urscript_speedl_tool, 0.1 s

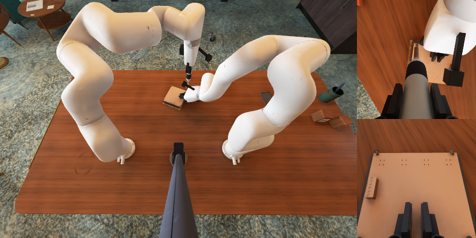R 30 729 512, -71 64 31, 40 0 91, 10. L 62 529 566, 0 100 0, -27 0 -96, 31. Camera 786, 0 91 42, 100 0 0

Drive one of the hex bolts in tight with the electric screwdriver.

speedl(in_tool([0.000, 0.000, 0.000, 0.00, 0.00, 0.00]), a=5) # right
rq_move(226) # right
speedl(in_tool([0.000, 0.000, 0.000, 0.00, 0.00, 0.00]), a=5) # left
rq_move(255) # left
